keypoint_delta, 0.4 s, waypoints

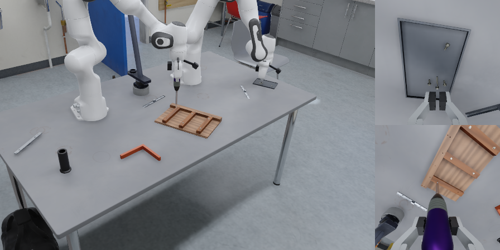R -22 766 1669, 0 100 0, 5 0 -100, 35. L 537 941 2088, 0 100 0, -33 0 -94, 5. Camera 986, 2 54 84, 100 -4 0

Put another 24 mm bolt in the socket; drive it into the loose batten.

R500507500502501466499501534 L500500500498500496501500505
